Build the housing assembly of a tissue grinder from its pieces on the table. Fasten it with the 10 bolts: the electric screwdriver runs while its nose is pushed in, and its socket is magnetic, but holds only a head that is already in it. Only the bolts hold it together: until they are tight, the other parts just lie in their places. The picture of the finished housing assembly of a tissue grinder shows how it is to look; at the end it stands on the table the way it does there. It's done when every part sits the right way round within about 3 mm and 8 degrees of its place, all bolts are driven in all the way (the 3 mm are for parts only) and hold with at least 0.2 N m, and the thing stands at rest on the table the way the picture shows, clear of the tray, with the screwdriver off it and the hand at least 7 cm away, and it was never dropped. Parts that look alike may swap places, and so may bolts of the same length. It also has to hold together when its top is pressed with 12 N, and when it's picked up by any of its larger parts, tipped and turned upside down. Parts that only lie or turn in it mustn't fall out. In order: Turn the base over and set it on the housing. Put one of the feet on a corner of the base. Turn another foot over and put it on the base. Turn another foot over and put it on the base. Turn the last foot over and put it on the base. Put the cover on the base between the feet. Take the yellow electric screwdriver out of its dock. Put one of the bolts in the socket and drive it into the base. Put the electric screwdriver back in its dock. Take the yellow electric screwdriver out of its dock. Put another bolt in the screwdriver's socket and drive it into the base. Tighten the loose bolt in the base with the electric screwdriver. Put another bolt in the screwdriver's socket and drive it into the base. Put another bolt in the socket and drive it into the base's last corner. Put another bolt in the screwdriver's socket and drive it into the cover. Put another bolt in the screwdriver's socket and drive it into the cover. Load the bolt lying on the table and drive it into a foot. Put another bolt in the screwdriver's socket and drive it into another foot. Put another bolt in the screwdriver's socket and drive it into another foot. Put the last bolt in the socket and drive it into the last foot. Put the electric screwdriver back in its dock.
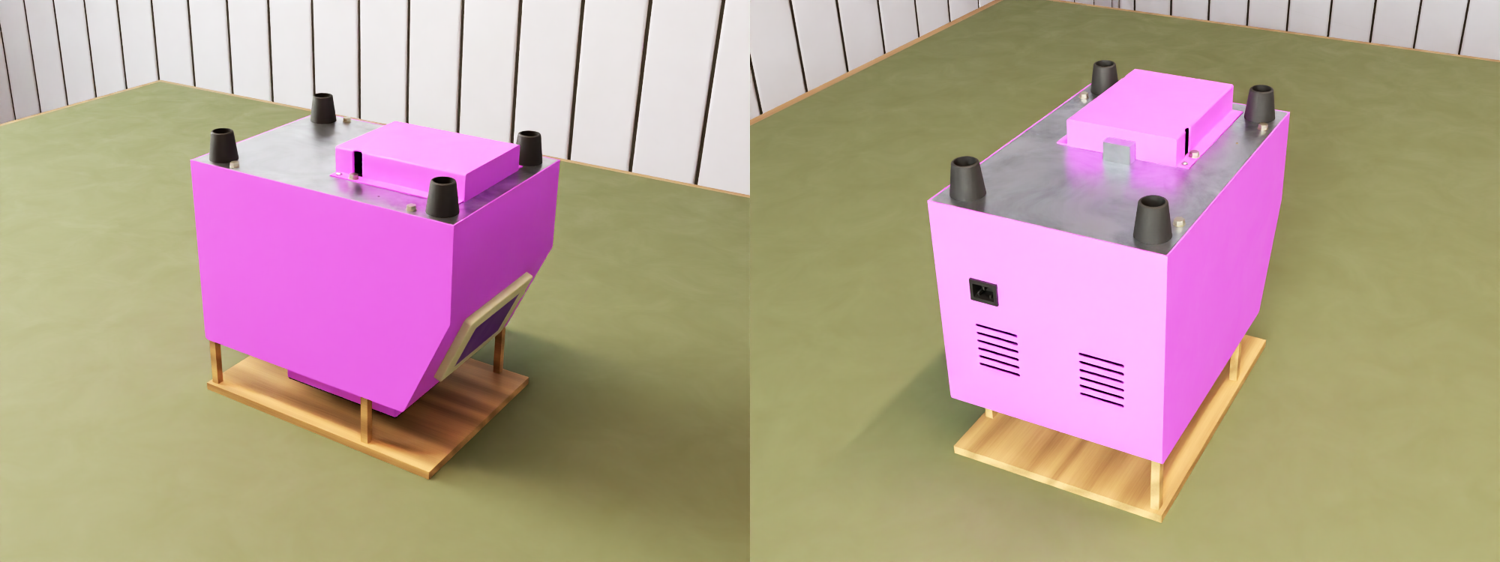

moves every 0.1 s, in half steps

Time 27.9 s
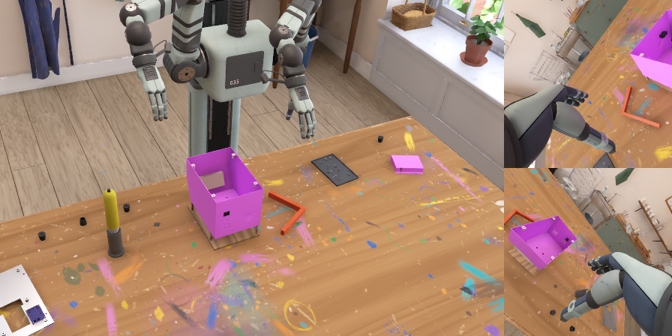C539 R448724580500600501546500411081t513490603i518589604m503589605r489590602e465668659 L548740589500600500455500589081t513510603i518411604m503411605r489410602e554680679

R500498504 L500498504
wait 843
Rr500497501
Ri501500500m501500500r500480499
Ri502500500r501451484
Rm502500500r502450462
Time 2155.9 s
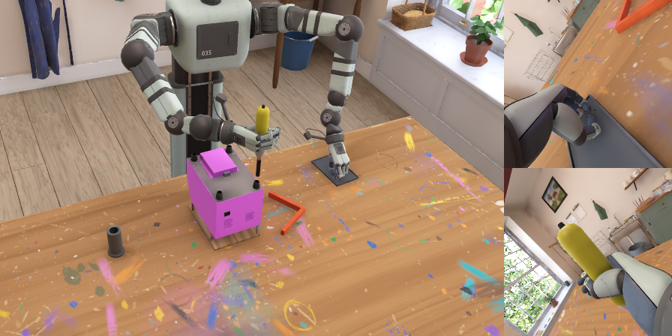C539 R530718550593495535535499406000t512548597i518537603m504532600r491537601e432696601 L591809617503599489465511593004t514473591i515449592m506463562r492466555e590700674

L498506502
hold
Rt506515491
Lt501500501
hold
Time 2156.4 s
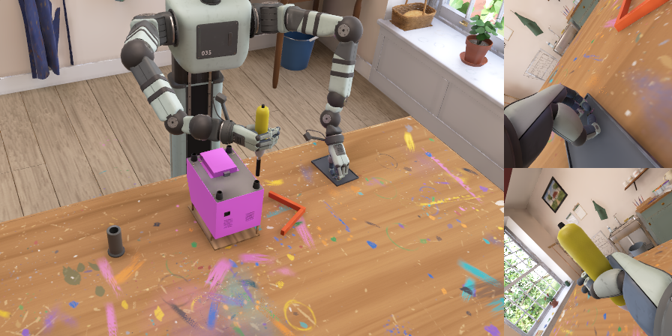C539 R530718550593495535535499406000t512548597i518537603m504532600r491537601e432696601 L590810617503599490464511593003t514472590i515449592m506463562r492466555e590700673

hold
Lt501501501
hold
hold
Lt501501502
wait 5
Li500501500
R501494506 Lt501500500i500501499
R505490512 L498504502t501497498i501504498m500500499r500500499
R512484521 Lt501494497i501506497m500500497r500500497
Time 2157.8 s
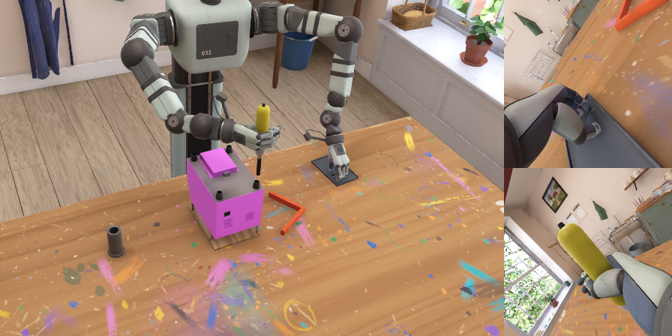C539 R531717551593495535535499406000t512548597i518537603m504532600r491537601e432695601 L590810617503599490464511593002t515471589i515451591m506463562r492466555e590700673

R518480532 Lt501496499i501504499
R522474540 Lt500497500i500503499m500500497r500500498
R525470546 Lt500497500i500502500m500500497r500500498
R527468549 Lt500499500i500501500r500500498
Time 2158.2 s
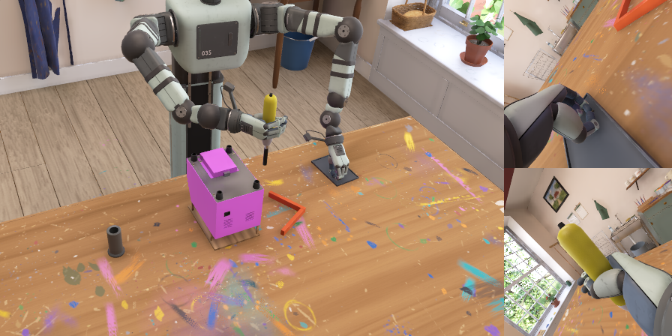C539 R536712558593495535535499406000t512548597i518537603m504532600r491537601e433689603 L590810617503599490464511593000t515467588i516455590m506463558r492466552e590701673

R527468549498500502500 Lt500499500m500500497r500500498
R527468547 Li500501500r500499498
R527466547
R527466547
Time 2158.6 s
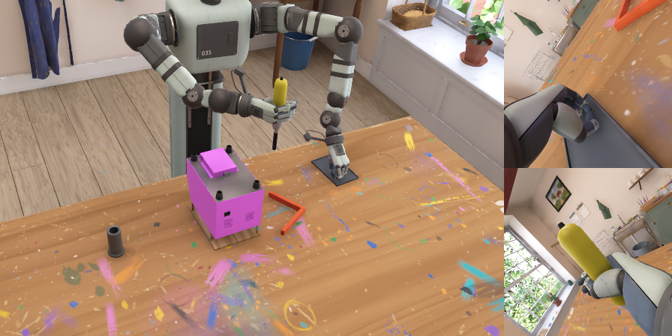C539 R541707567594496535535499406000t512548597i518537603m504532600r491537601e435681606 L590810617503599490464511593000t515467588i516455590m506463556r492466550e590701673

R527468545 Li500502500m500500501
R527468545
R527468547 Lt500498500
R527468547500500502500 L498500502
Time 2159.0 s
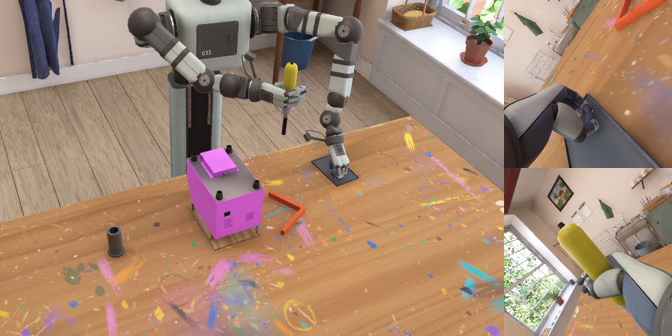C539 R548700578593496535535499406000t512548597i518537603m504532600r491537601e437675610 L590810617503599490464511593000t515467589i516455590m506463556r492465549e590701673

R527468547
R527466547
R527468547
R525472542
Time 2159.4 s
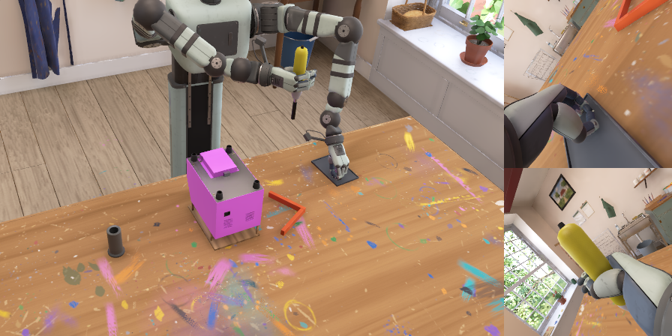C539 R555693588593496535535500406000t512548597i518537603m504532600r491537601e441669614 L590810617503599490464511593000t515467589i516455590m506463556r492465549e590700673

R522474536 L498500502
R515480527
R508486519
R501492510 L498498502
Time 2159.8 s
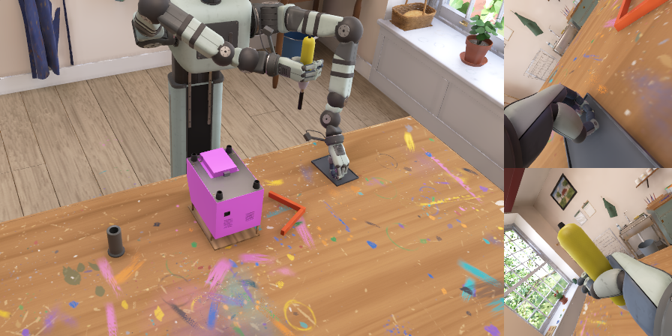C539 R559689594594496535535500406000t512548597i518537603m504532600r491537601e443666617 L590810617503599490464511593000t515466589i516455590m506463556r492465549e590700673

hold
R496496502 Li500502499
hold
L498498500
Lt500497499i500503499
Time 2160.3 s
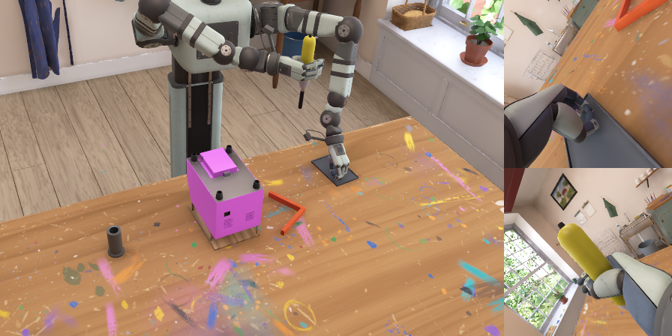C539 R559689594593496535535500406000t512548597i518537603m504532600r491537601e443666617 L591810617503599490464511593000t515466589i516455590m506463556r492465549e590700673

Li501503499m500500499
L498496502t501496498i501504498r500499499
Lt501495498m500500498
L498494500i501505498r500499498
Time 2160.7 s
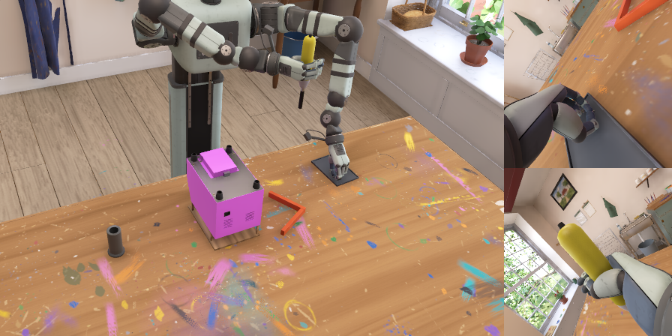C539 R559689594593496535535500406000t512548597i518537603m504532600r491537601e443666617 L591810617503599490464511593000t515466589i516455591m506463555r492465549e590700673

L498492500m500499498
L496490502
L496486502t501495498i500505497
L498480502
